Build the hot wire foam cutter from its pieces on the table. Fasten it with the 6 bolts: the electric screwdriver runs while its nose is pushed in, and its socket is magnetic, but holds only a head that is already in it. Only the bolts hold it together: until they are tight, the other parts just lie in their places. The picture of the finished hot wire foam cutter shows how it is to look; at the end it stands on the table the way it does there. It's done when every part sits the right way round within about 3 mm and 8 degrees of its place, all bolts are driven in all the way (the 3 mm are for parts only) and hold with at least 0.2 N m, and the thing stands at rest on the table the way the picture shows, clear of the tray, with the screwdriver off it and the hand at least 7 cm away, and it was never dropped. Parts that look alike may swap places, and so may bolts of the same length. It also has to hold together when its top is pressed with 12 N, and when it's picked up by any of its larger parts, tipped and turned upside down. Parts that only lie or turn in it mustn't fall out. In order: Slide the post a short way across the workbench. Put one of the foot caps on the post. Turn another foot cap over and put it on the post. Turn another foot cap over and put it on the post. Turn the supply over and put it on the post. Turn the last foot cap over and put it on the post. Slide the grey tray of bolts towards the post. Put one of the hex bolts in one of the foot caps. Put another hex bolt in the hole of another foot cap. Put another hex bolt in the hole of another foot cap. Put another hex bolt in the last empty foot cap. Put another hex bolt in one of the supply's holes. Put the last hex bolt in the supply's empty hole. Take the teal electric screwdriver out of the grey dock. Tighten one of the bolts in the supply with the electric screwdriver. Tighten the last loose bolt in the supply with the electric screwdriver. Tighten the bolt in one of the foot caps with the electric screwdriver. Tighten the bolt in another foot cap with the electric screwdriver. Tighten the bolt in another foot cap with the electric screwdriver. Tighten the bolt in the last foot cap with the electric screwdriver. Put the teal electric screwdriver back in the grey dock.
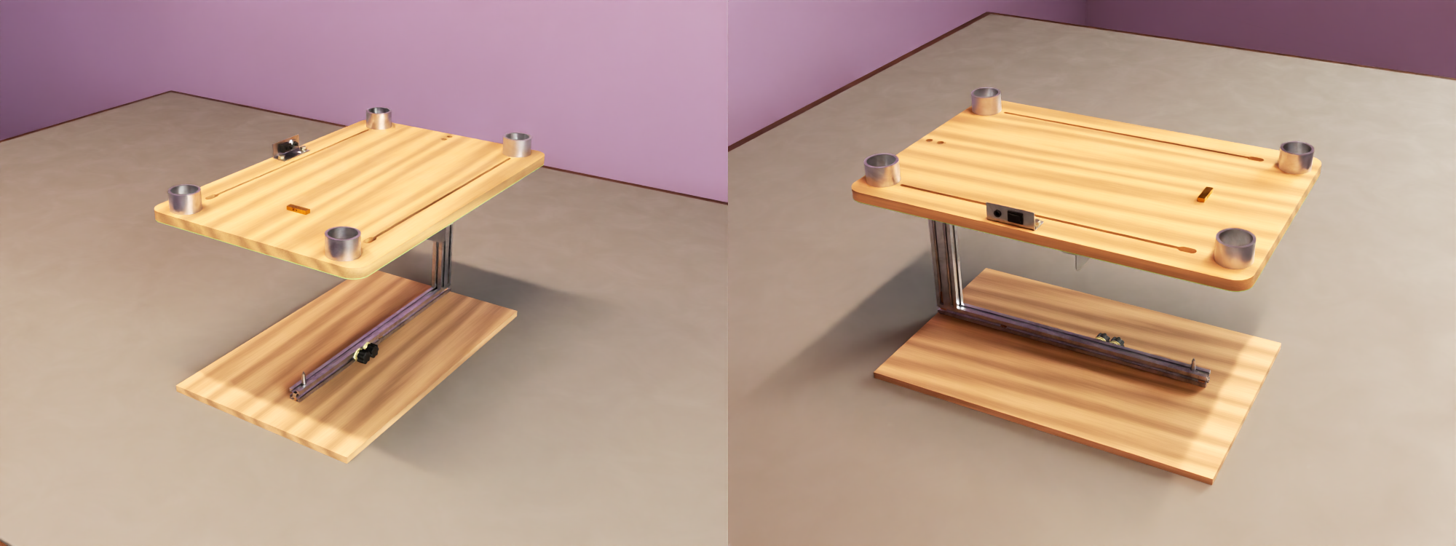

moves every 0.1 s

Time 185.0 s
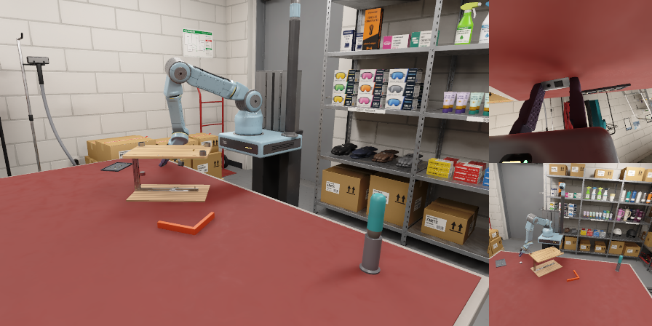C515 R391614653443581516474500404037e425494622

R500496501499500498500
R500492501499500495500
R500493500498500491500
R500496499497500489500
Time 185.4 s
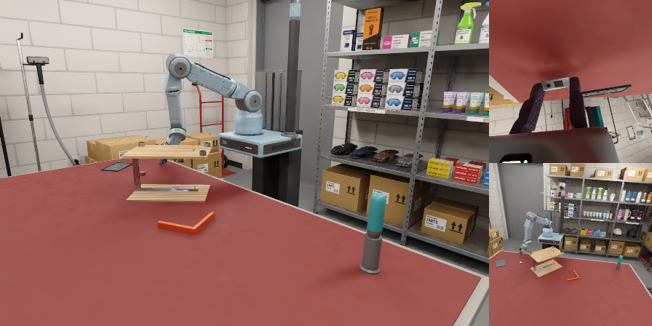C515 R391611653451586514473500404037e425489626

R500498500496500487500
R500498501497500487500
R500498501497500488500
R501499500497500489500
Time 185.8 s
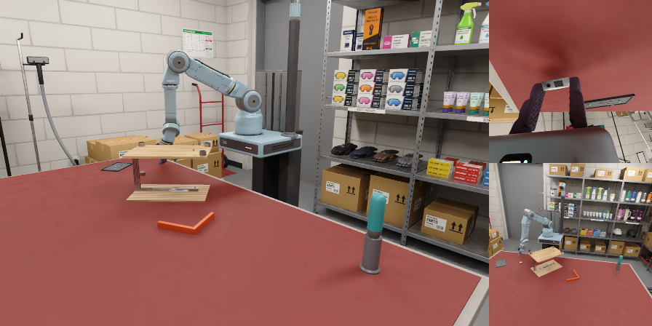C515 R391611653468594509473500404037e423483637

R500499500497500489500
R500500500497500488500
R499501501496500486500
R499500501496500485500
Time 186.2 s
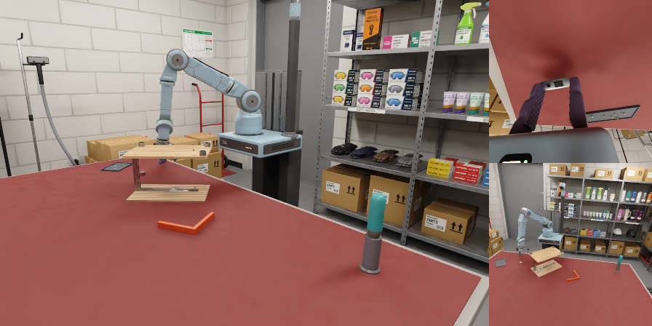C515 R391611653486599504473500404037e420481648

R499500500496500484500
R500500499496500483500
R500500500495500483500
R500500500495500483500
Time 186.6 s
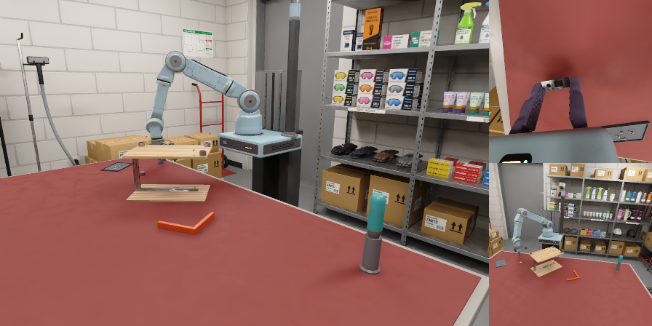C515 R391610653511599497473500404037e416484661

R500500500495500482500
R501500500495500482500
R500500500495500483500
R500500500496500483500
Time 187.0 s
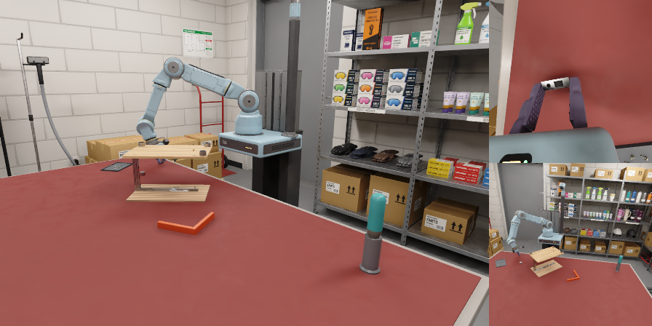C515 R391610653533594491473500404037e412491670

R500500500496500483500
R500500500495500483500
R500500500495500483500
R500500500496500482500
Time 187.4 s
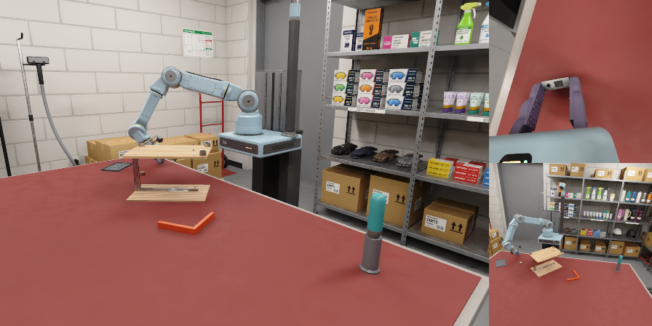C515 R391610653558580484473500404037e408502674

R501500500496500483500
R501501500496500484500
R500501500496500486500
R500502499497500489500
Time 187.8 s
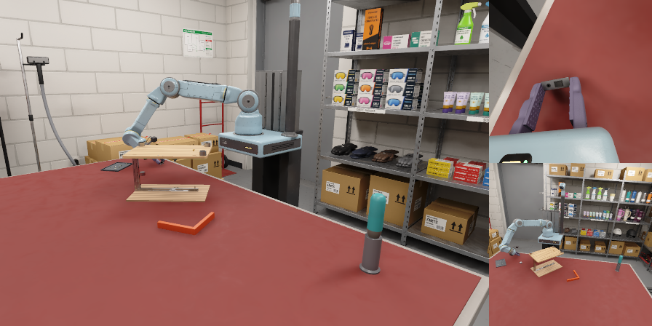C515 R391610653574564479473500404037e405515675

R500503500498500490500
R500504499498500492500
R500505499
R500505500499500499514
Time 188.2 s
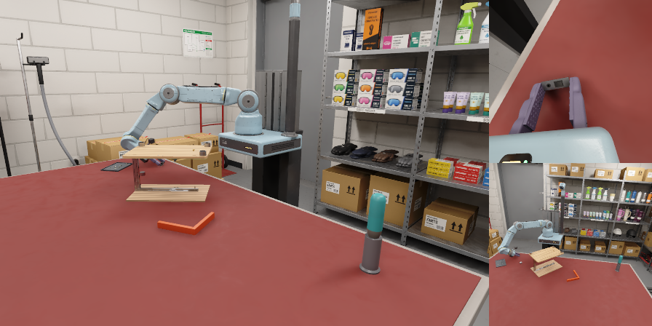C515 R391612653580556478473500404037e404523675

hold
R500501500
R500500500500500500486
R500500500501500500497
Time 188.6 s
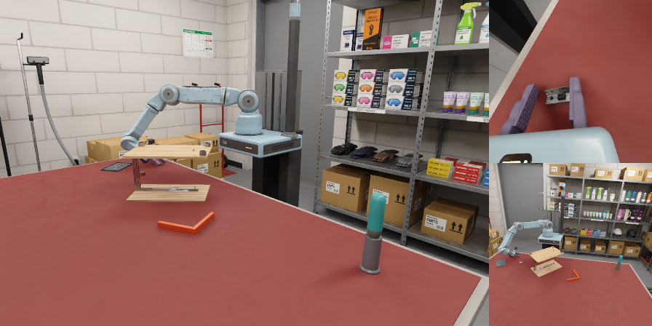C515 R391613653580556478473500404042e404524675

hold
R501500500500500500500
hold
hold
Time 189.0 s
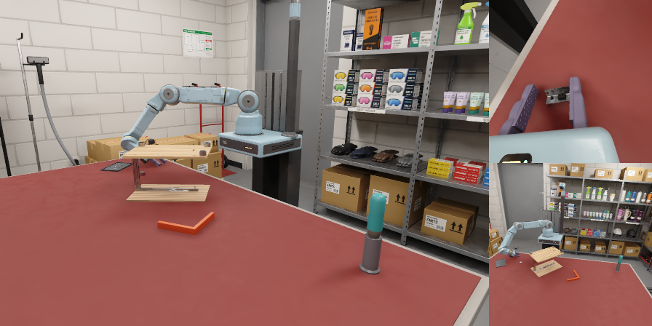C515 R391613653580556478473500404048e404524675

R499499498
R499498497
hold
hold
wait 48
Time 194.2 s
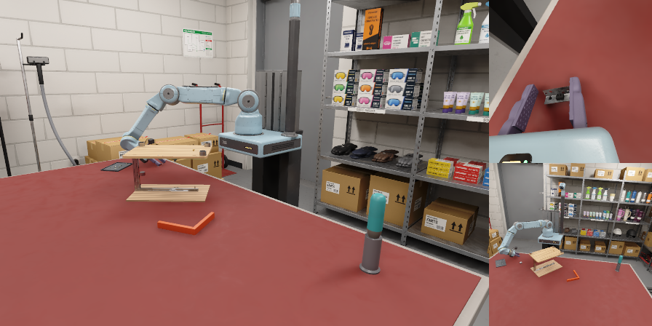C515 R391612652580556478473500404048e404524674

R499501500500500500503
R497501500500500501503
R495502501501500502497
R494502502
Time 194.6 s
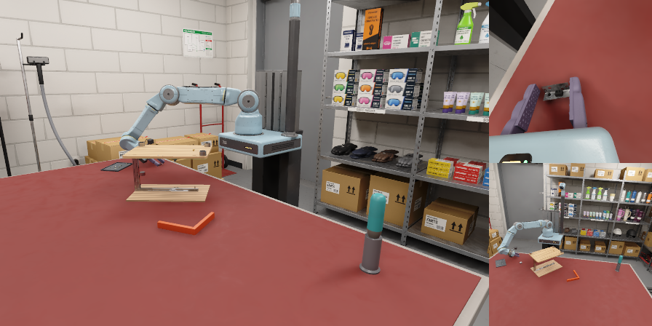C515 R389613652579557478473500404045e404524674

R494502503
R495501503500499501500
R497501503
hold
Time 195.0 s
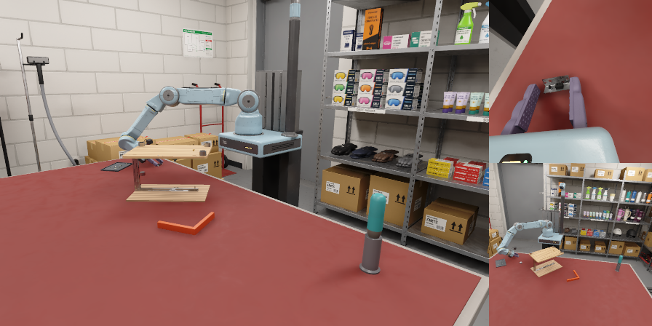C515 R387613654579558479474500403045e404526674

R500500501500501500503
R500500500500501500487
hold
hold
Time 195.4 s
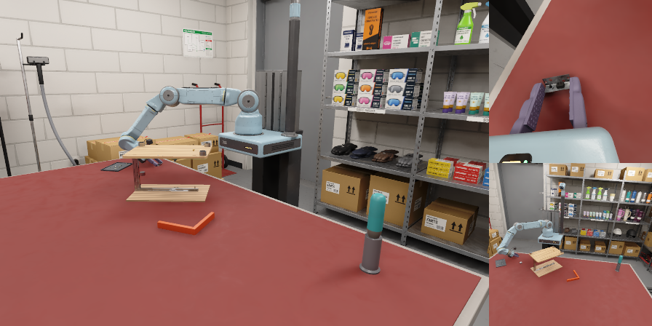C515 R387613654578558478473500404037e404526674

hold
hold
R500500500500500500494
hold
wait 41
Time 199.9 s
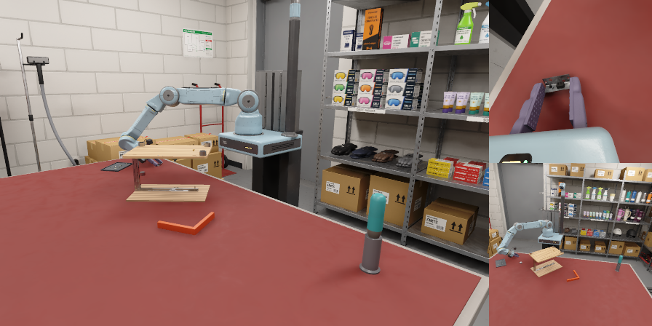C515 R387613654578558479473500404036e404526674

R500498500
R500493500
R501487499
R502480496500499500500
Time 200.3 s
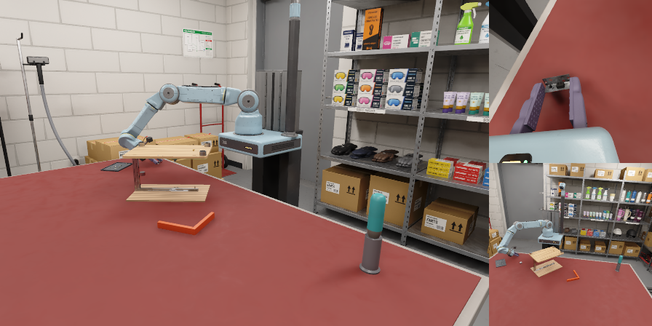C515 R388609653578558479473500404036e404523674

R503475491500497501500
R506473482499495503500
R509472475498492505500e506466488
R512471469497489507500
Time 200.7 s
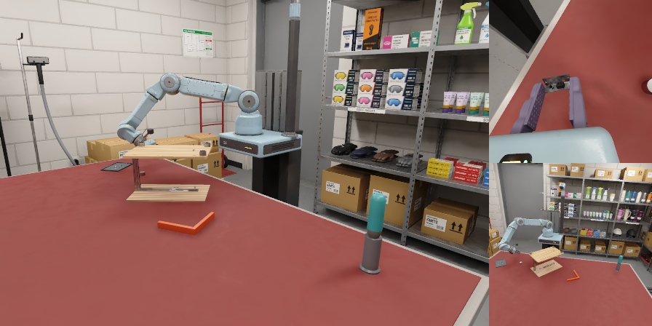C515 R390597645577562485483497402036e406510670

R513470466496486508500
R514472462496485509500
R514475462495484510500
R514475461495482510500
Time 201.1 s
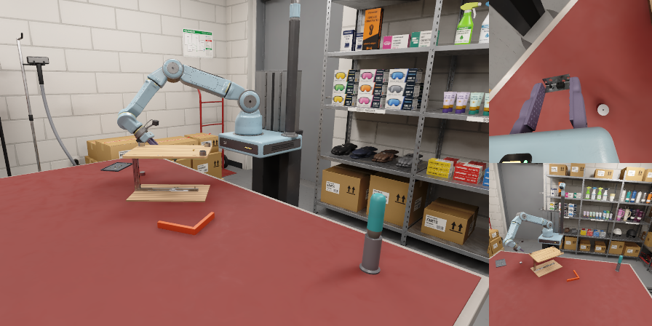C515 R396586628569572498507490401036e412494660

R513474461495481511500
R514477460494482511500
R515478460493481510500
R515479460493481510500
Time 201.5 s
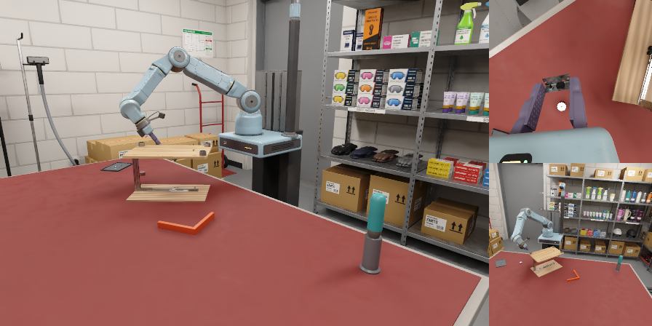C515 R402575611555583509537485409036e420481649

R514479460493481511500
R513480458493480511500
R514482456492480510500e517486481
R515484455492480510500
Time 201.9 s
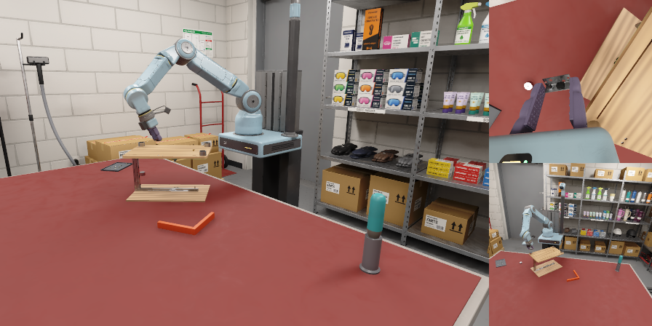C515 R408567592538592513565483426036e428473639

R516484455492480510500
R516485453491480510500
R515487454491480509500
R515489453491479509500
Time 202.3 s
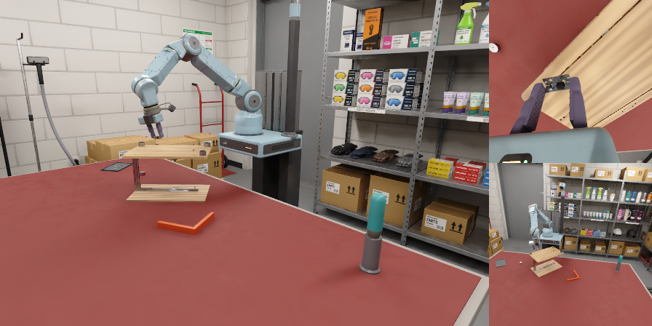C515 R415561572520597510587487452036e436469630

R515492451491480509500
R516493451491481509500
R515496452491482508500
R516501452491483507500e508511478
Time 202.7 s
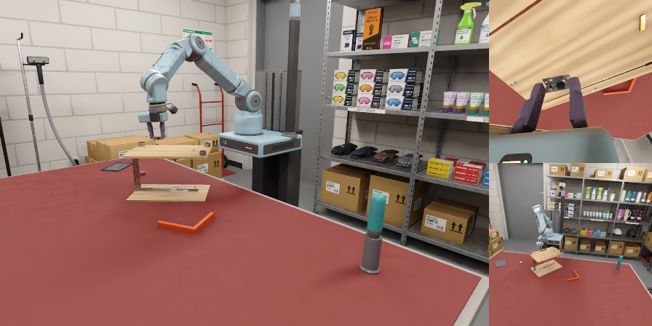C515 R421559550506600501598494480036e442470620

R515506453492485506500
R513511460494489505500
R510515469496492503500
R506514480498496502500
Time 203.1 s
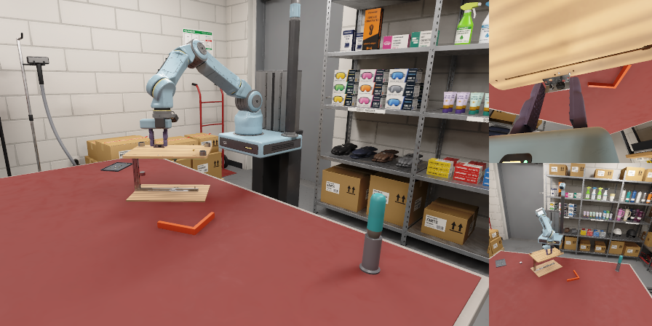C515 R426564534500600494600500496036e445477610

R504510488
R503505495
hold
hold
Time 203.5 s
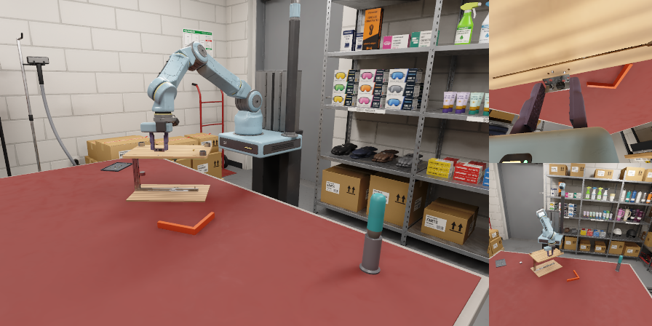C515 R427566532499600494600500496036e445480607

R500499500500499500500
hold
R499500500
hold
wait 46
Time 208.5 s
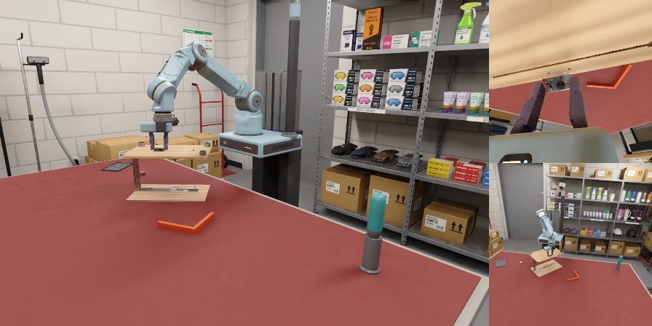C515 R427565532500600494600500497036e445480607

R501502500
R501505500
R501507500
R501507500
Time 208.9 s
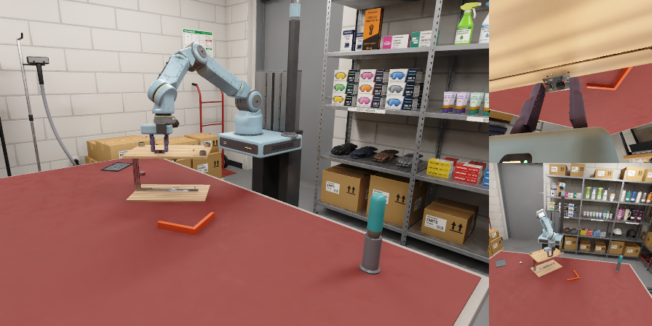C515 R427568532500600494600500497036e445481607

R502505500
hold
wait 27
R499501500
R499501501
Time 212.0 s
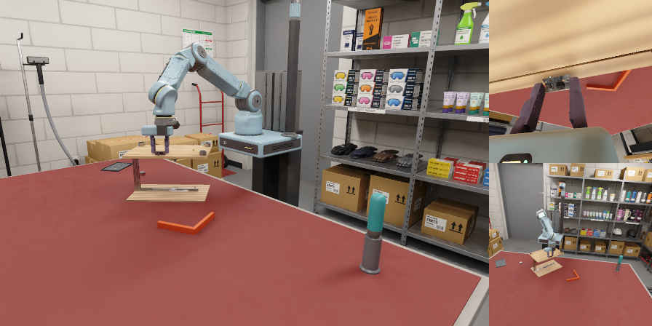C515 R427568532500600494600500497036e445481607

R498502501
R499502501
R499503500
R500502500
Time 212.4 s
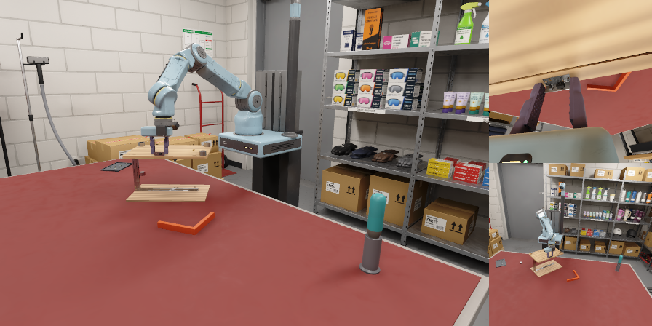C515 R427569533499600493600500497036e445482607

R500503500
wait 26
R500502501
R501502500
hold
hold
R501503501
hold
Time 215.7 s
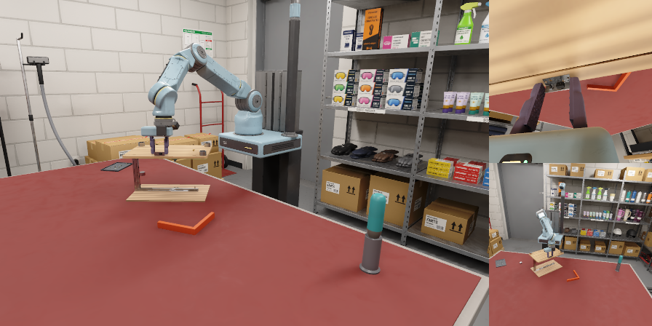C515 R427569533499600493600501497036e445481607

hold
hold
hold
hold
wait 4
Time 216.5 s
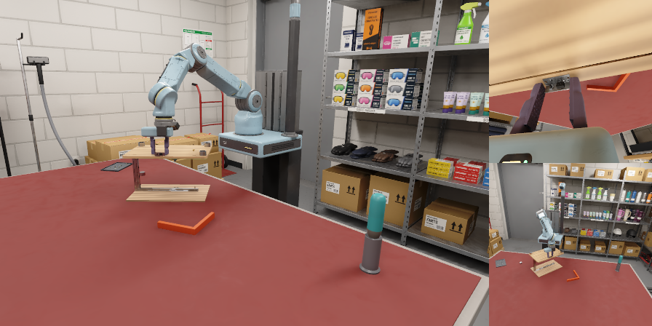C515 R427570533499600493600500497036e445482607

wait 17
R500500500
R500500501500500500514
R500500501500500500504
hold
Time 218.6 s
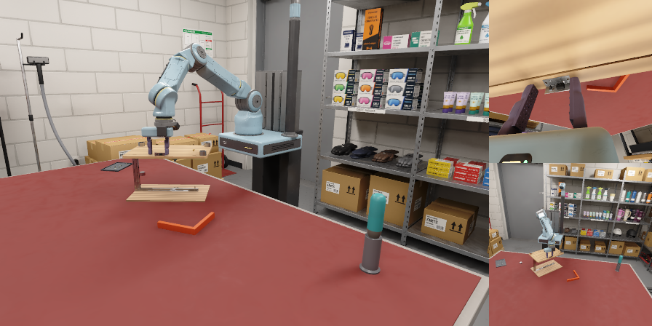C515 R427570533500600493600500497043e445482607

hold
R500500499500500500504
R501500500
hold
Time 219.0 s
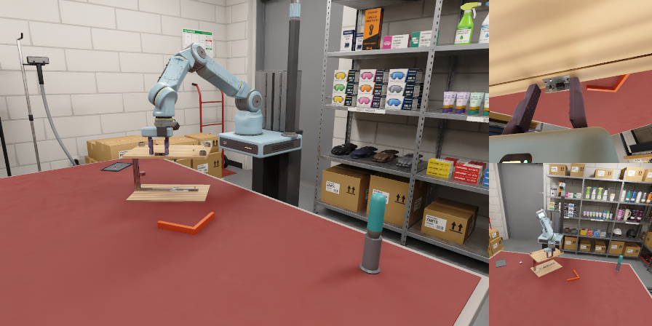C515 R427570533500600493600500497044e445482607

R501499500
R501499500
hold
R501500500500500500505
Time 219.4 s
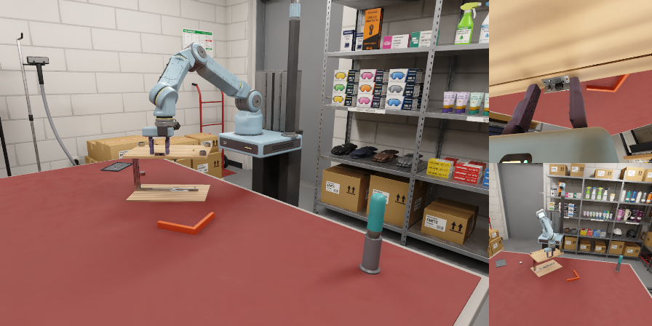C515 R428569533500600493600500497044e445481607

R500500500
hold
R500500500500500500496
hold
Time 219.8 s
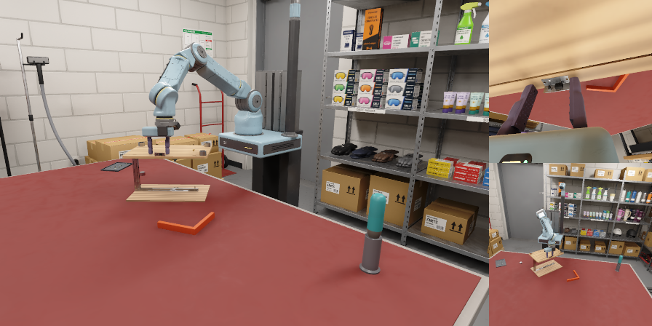C515 R428569533500600494600500497046e445481607

hold
hold
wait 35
R500497500500500500504
R500491499
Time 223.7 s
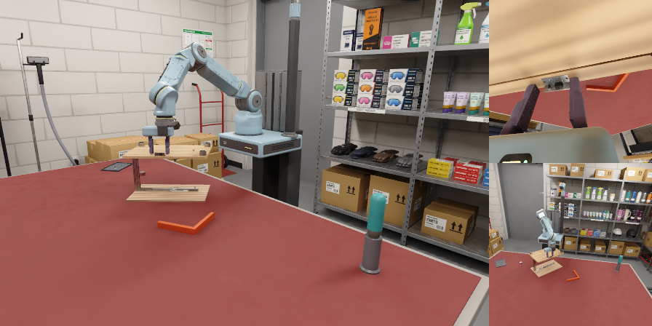C515 R428569533500600494600500497050e445481607

R499485500
R498481502500501500500
R494481507500503500500
R487486515501506499500
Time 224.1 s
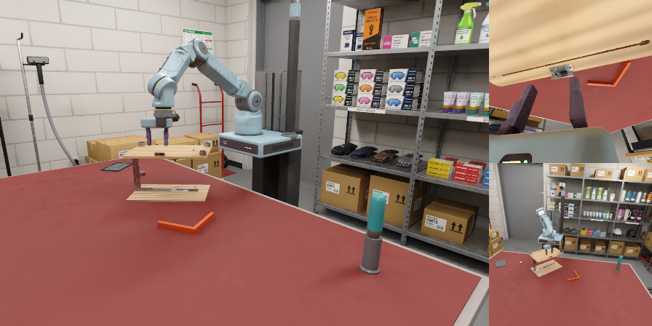C515 R426561535499600494600500494049e446477609

R478491523502511499497e491491516
R471492530504520499500
R471492534505526500500
R474493533506530500500
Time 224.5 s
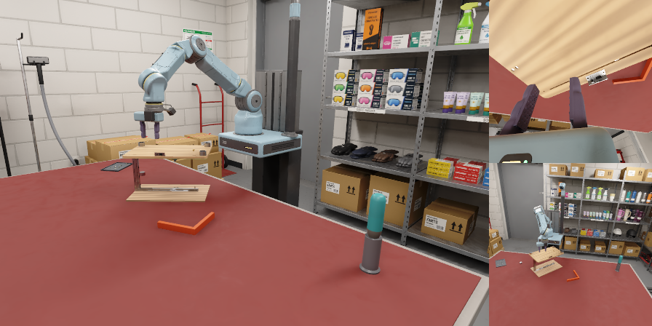C515 R415557548499600500593501463047e443472616

R476495531506531500500
R477496528506531501500
R479498527506532502500
R479499524506531503500e497501503
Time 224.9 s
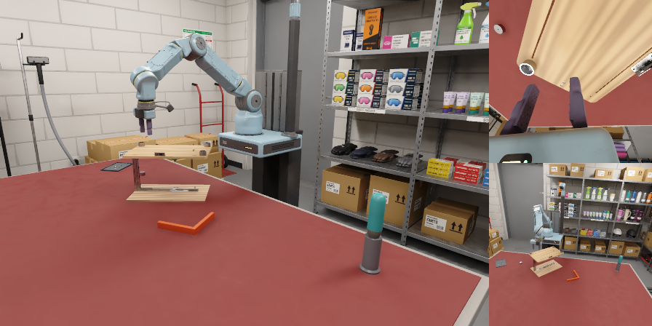C515 R405556561499600509565507424047e443470619

R480500523507531503503
R480501524507531503500
R482501524506531504500
R482502524506531504496
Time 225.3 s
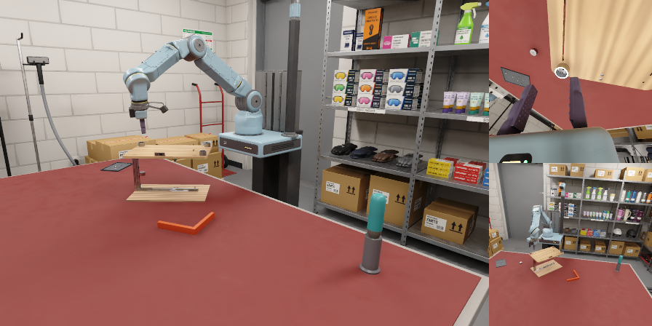C515 R397556571501598518523517404049e442471619

R482503524506531505495
R483504524507531506500
R484504523507531506500
R484505521507530506500
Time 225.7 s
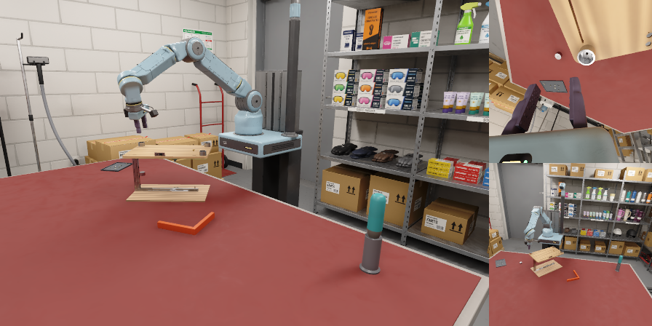C515 R390558581503596527475527407045e441473618

R484507521507530507500
R485508521507530508500
R485509521507530509500
R485511520507530509500
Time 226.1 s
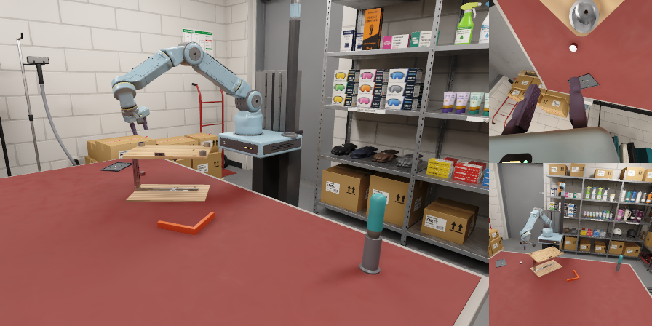C515 R383561591506593535434530431045e439477616

R485513520508530509500e490516496
R485515520508529509500
R486518521508529510500
R488521521508529511500
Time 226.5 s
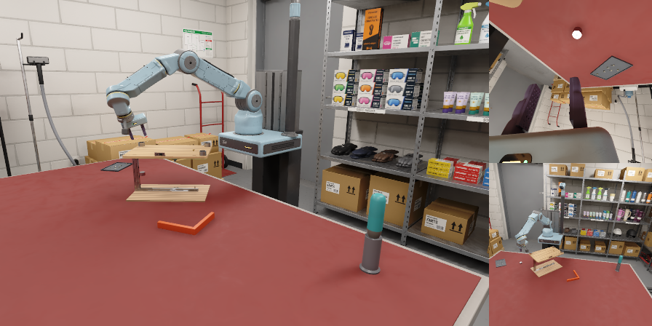C515 R377569600511590543407525472045e435485614

R489524519508528511500
R489529520509528512500
R490535518509527512500
R493542516508524511500
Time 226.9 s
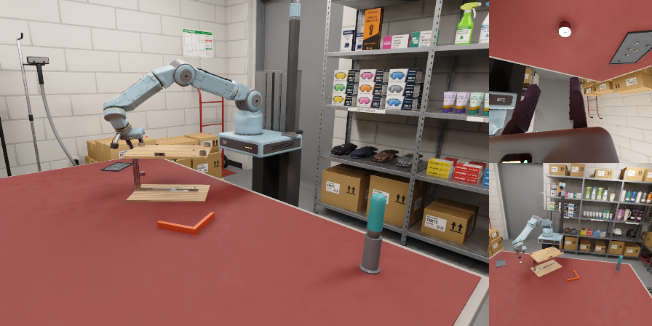C515 R373582608515586550401509515045e431497611

R496545513506518508500
R498543508504511505500
R499534504502506503500
R499524501501503502500
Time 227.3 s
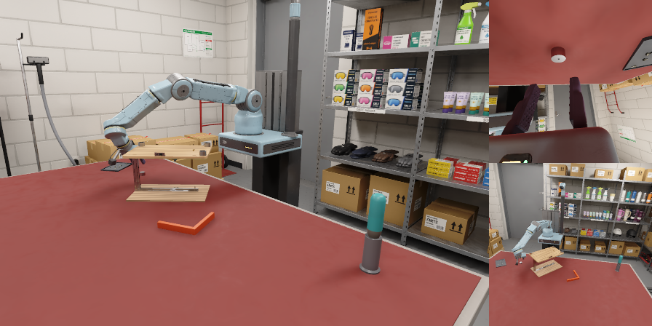C515 R372599611517584552405501530045e427512610

R499513500500501501500
R500505500
R500501500500500500500
hold
